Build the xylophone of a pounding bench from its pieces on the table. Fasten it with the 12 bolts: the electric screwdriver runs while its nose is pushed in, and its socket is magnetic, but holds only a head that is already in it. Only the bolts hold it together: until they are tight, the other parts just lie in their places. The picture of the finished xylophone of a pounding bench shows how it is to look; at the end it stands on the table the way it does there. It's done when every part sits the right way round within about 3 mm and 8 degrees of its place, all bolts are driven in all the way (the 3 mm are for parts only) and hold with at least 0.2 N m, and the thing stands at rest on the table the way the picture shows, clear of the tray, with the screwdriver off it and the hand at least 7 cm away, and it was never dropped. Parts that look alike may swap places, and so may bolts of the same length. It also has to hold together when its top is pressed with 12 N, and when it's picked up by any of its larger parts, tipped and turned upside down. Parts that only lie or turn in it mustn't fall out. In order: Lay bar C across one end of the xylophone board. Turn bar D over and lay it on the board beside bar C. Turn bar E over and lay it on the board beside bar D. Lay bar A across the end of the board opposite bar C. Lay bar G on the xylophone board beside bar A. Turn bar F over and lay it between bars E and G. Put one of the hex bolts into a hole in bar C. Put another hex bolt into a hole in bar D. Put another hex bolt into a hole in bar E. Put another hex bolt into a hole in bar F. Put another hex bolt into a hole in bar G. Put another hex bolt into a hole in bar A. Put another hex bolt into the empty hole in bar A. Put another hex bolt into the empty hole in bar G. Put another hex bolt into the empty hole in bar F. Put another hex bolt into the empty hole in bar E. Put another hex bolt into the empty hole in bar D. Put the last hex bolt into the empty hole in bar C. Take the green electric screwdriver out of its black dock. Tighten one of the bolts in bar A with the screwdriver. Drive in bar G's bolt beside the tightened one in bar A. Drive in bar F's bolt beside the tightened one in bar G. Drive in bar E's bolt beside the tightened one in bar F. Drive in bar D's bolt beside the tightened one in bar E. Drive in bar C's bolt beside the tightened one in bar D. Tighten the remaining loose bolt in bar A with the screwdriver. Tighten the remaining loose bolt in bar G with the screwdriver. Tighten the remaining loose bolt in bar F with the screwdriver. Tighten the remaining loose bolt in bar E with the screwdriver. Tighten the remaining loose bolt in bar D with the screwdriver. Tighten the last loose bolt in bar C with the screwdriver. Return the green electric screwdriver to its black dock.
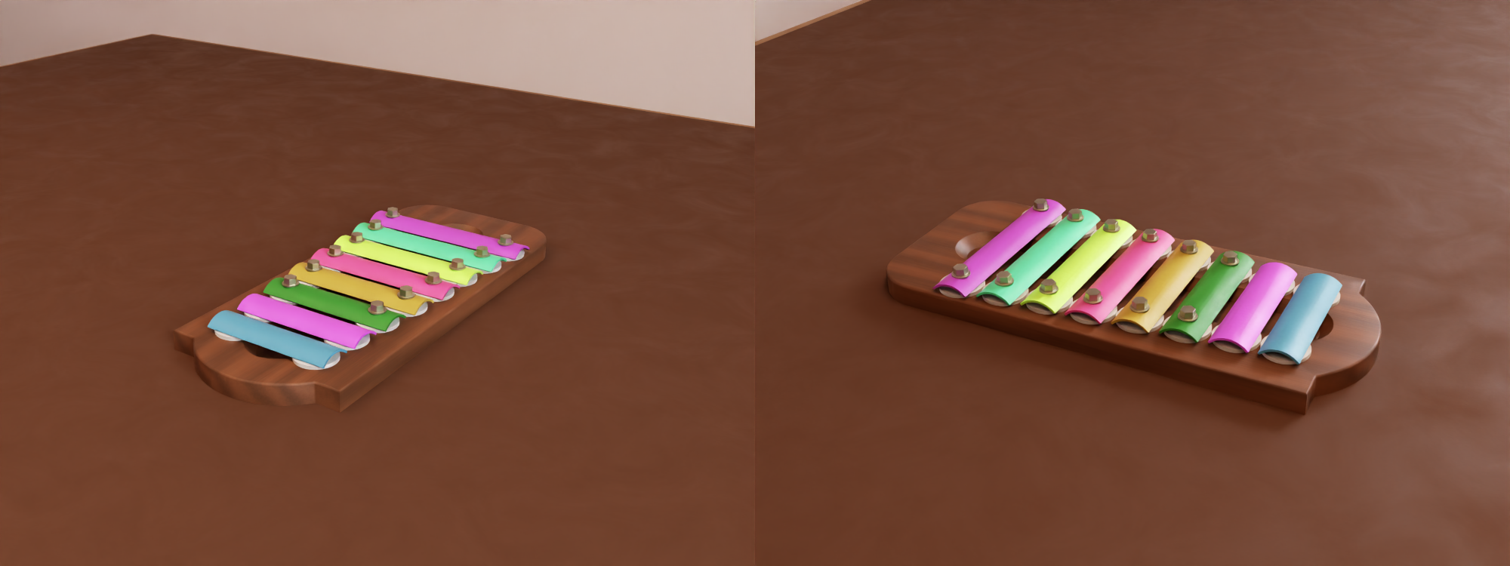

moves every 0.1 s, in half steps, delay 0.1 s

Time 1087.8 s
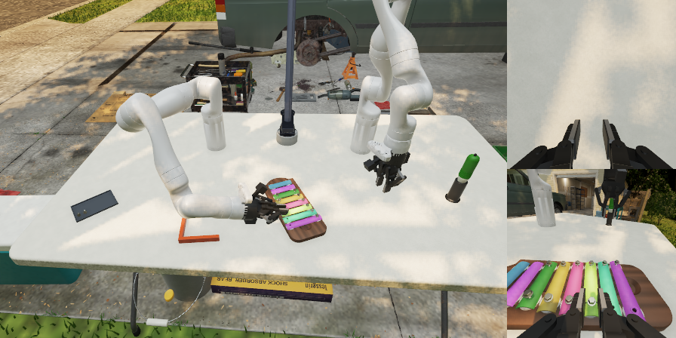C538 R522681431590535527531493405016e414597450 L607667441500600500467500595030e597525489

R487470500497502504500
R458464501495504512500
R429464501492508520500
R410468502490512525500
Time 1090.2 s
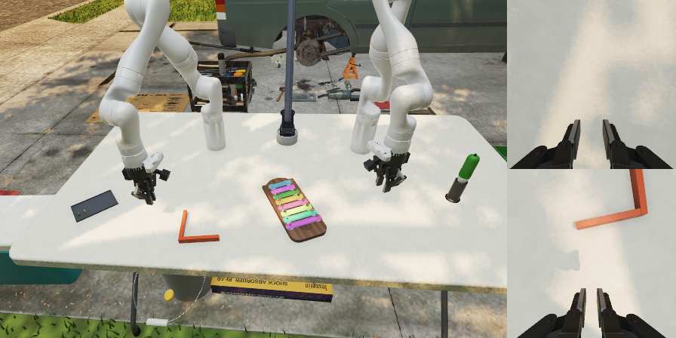C538 R407670436502600497481498402015e427535489 L607667441500600500467500595030e597525490

R393502504506532513500e489524470
R391504505504538507500
R392506506503538505500
R394514506503538505500
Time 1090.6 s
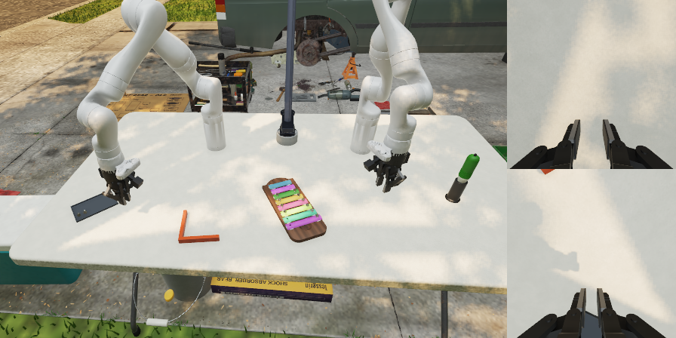C538 R387671437493600502462499407015e424540484 L607667441500600500467500595030e597525490

R396522506504538503500
R398528506503538501500
R402530506502536504500
R411530506502532504500
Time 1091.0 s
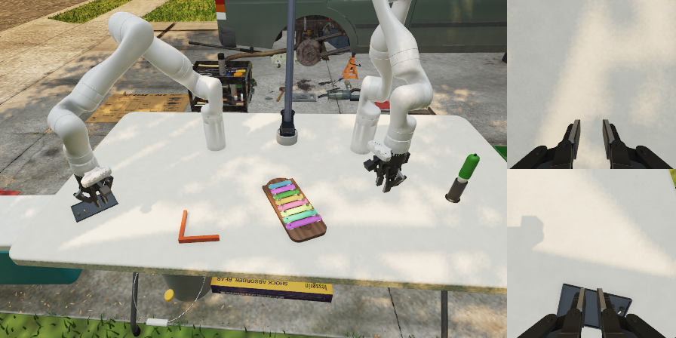C538 R362674438492599507435500424015e413549478 L607667441500600500467500595030e597525490

R430524503501526502500
R448518503501518502500
R470512499501510502500
hold
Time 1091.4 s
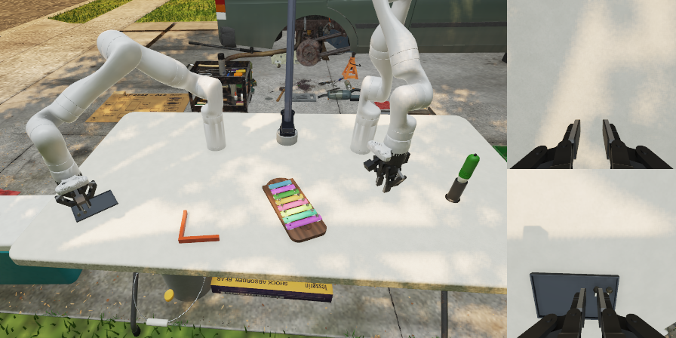C538 R347680439493599510422500438015e404559475 L607667441500600500467500595030e597525490

R494500501
hold
hold
hold
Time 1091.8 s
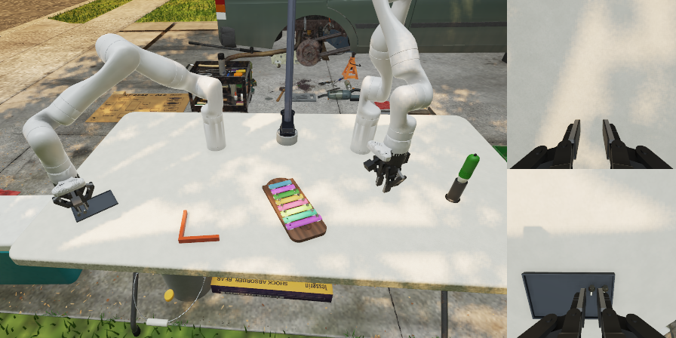C538 R345680439492599510421500439015e403561474 L607667441500600500467500595030e597525489

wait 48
R501504502
R503512501
R503518501500498500500
R503520501
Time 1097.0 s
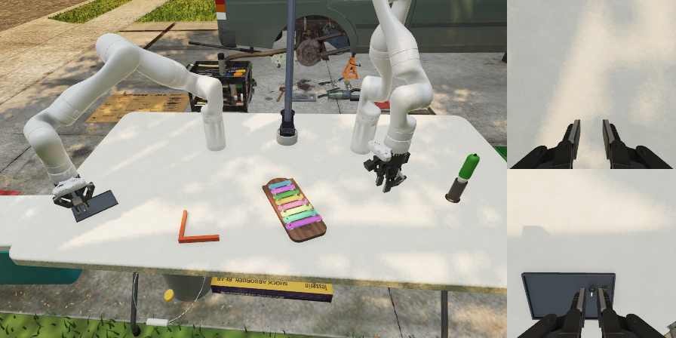C538 R345681439492599510421500439015e403561474 L607667441500600500467500595030e597525489

R500516500500498500500
R500512500
R500510500
R500508500
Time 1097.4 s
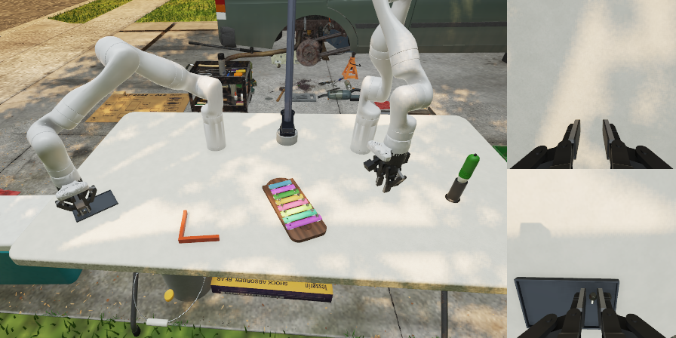C538 R346685439492599510421500438015e403562473 L607667441500600500467500595030e597525489

R500508500
R500508500
R500506500
R503506501
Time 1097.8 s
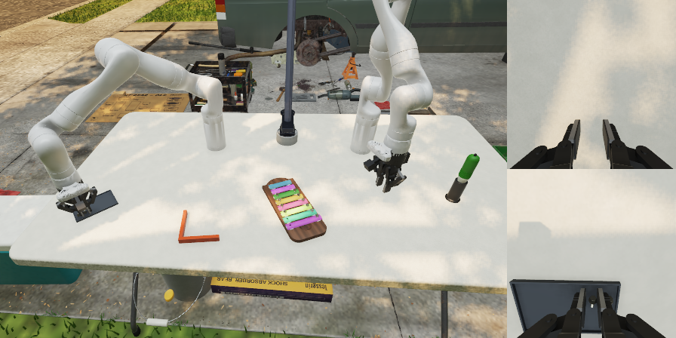C538 R345686439492599510421500438015e402563473 L607667441500600500467500595030e597525489

R500504500
R500502500
R500502500500500500493
R500498500
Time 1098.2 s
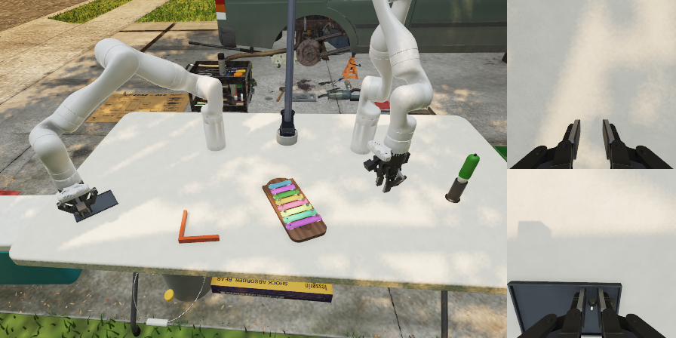C538 R346687439492599510421500438015e402564473 L607667441500600500467500595030e597525489

hold
R500502500
hold
hold
R500502500500500500490
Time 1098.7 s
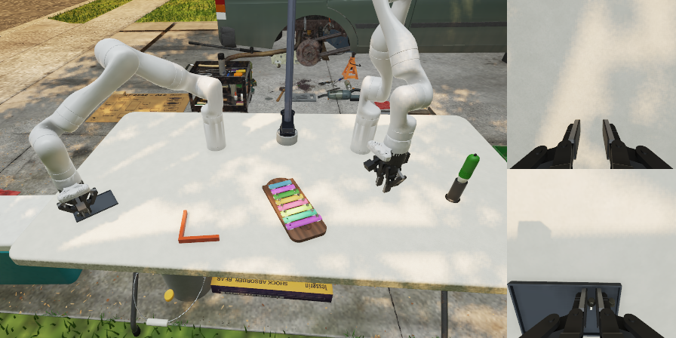C538 R346687439492599510421500438011e402564473 L607667441500600500467500595030e597525489

hold
hold
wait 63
R501494502
R503482501
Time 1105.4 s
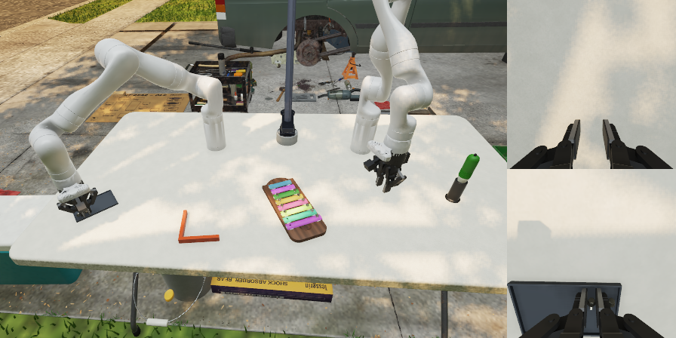C538 R346687439492599510421500438011e402564473 L607667441500600500467500595030e597525489

R514466497497494499500e520474508
R537454493497486499500
R564456493499478498500
R583456493499472498500
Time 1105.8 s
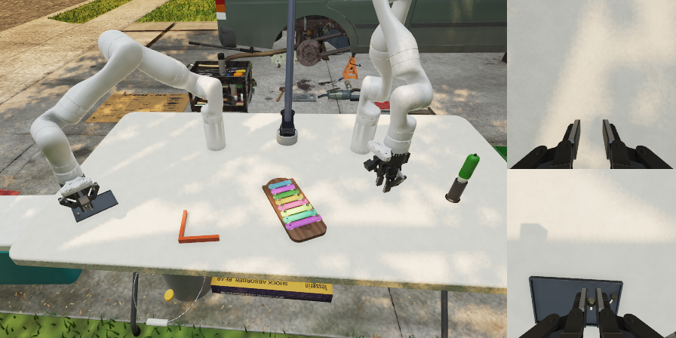C538 R349681439492599509424500435011e406558474 L607667441500600500467500595030e597525489

R592462493499470498500
R598464490499468498500
R600472491501468497500
R603480492498466496500
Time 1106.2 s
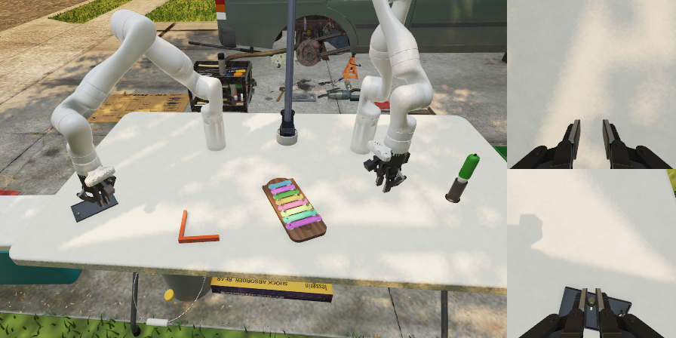C538 R368673437491599506440499420011e417546479 L607667441500600500467500595030e597525489

R603490492497468495500
R602496490496470491500
R606500488496474487500
R604500489493478481500
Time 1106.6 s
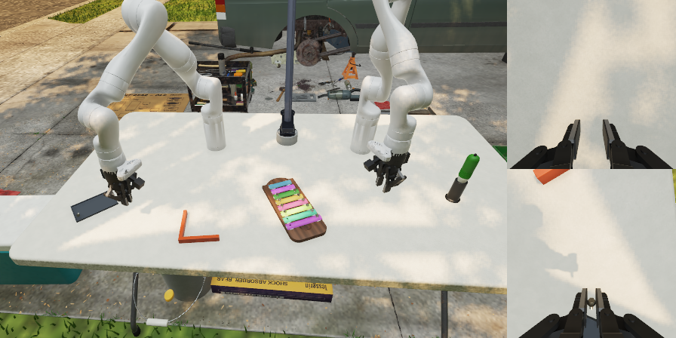C538 R392670435495600502463500407011e426539484 L607667441500600500467500595030e597525489

R606498488492482475500e496488520
R605500491492484470500
R606500488491484469500
R607500490493484468500
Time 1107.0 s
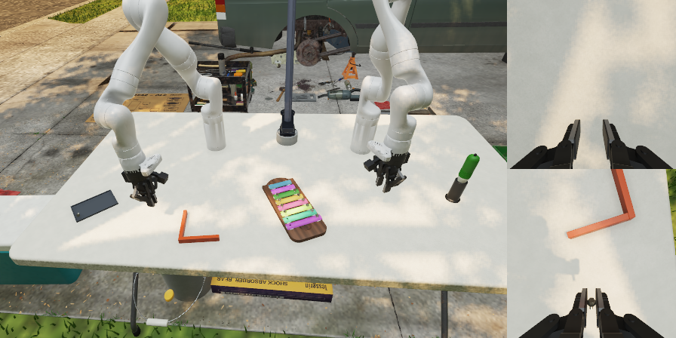C538 R414670433512599497476500403011e426536488 L607667441500600500467500595030e597525489

R607500490494484470500
R606502493496484469500
R605500491496486469500
R605500491496486469500
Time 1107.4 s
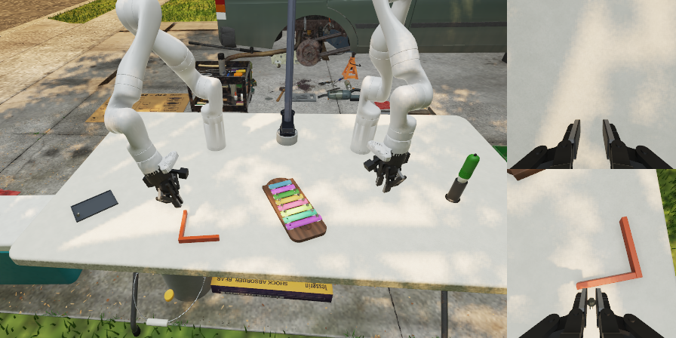C538 R437670431533594496488500401011e421538488 L607667441500600500467500595030e597525489

R607500490498484468500e477528476
R607500490498484470500
R606498488500484469500
R606498488500486469500
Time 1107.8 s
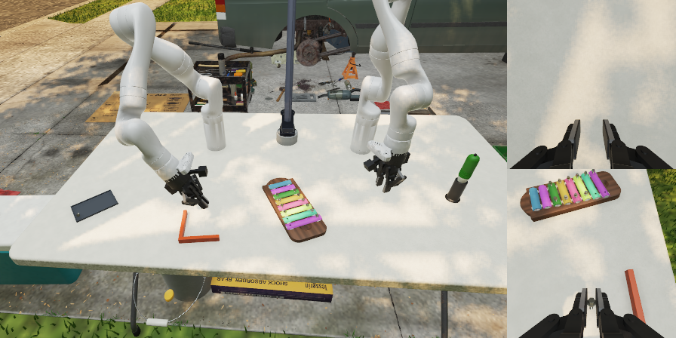C538 R459670429553585499499500400011e417543484 L607667441500600500467500595030e597525489

R603498487500486469500
R605498491500484469500
R607500490503484470500
R607502492505484469500
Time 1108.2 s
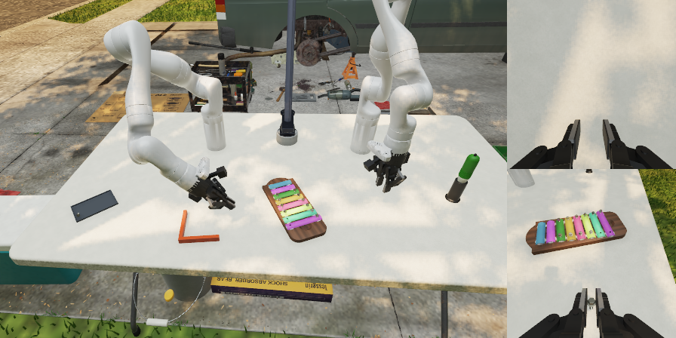C538 R478669427568573505509499400011e412553475 L607667441500600500467500595030e597525489

R606504493505486469500
R604506494506486471500e511578441
R604506494506486471500
R604508494506484471500
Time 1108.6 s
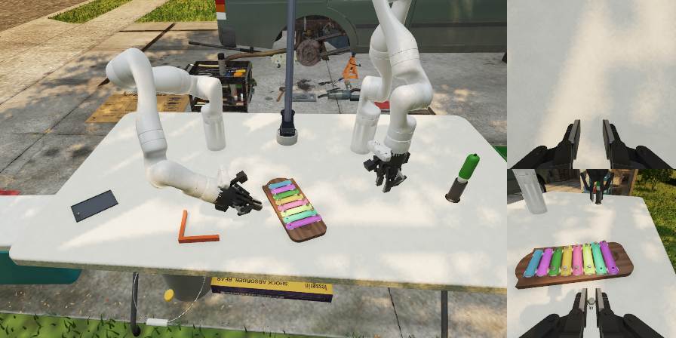C538 R504670425582555518521500402011e413569463 L607667441500600500467500595030e597525490

R593516494507486474500
R582522495506488477500
R556526497505492484500
R526530498
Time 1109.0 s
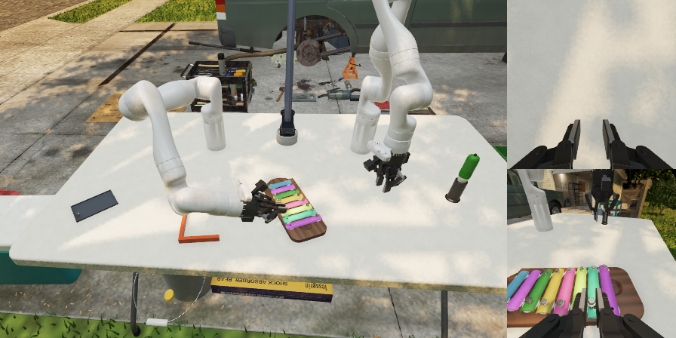C538 R521673424587540528530500405011e419588451 L607667441500600500467500595030e597525490

R505524497
R499516498
R499506498
hold
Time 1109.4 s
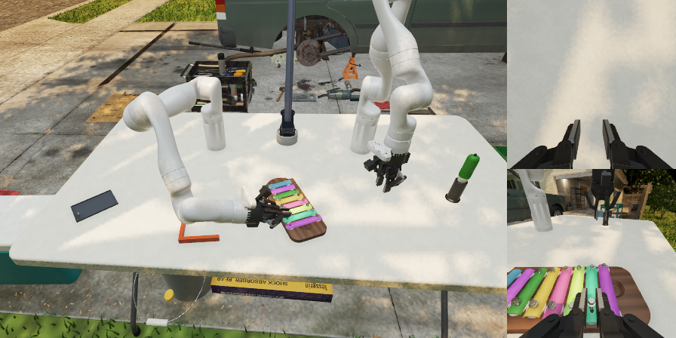C538 R524678424588537529532500405011e421595448 L607667441500600500467500595030e597525489

hold
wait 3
R500500500499500498500
hold
hold
